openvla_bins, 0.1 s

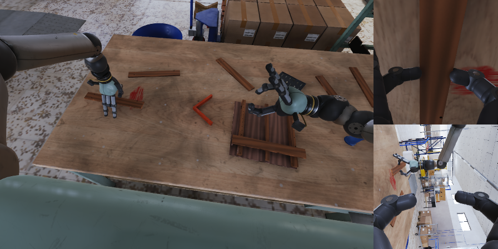R 198 -78 501, -99 -13 5, 3 -51 -86, 48, tips 0 -34 129, 23 102 129, 0 32 131, -23 101 131. L -344 -116 831, 0 52 85, 22 -83 51, 35, tips 0 27 129, 23 -87 142, 0 -25 130, -23 -88 141. Base. Camera 697, 0 -52 -86

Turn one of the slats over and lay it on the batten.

125 128 129 128 128 128 97 128 128 128 128 128 128 128 128 128 128 128 128 135 125 115 129 139 131 40 128 128 128 128 128 128 128 128 128 128 128 128 128 128 128
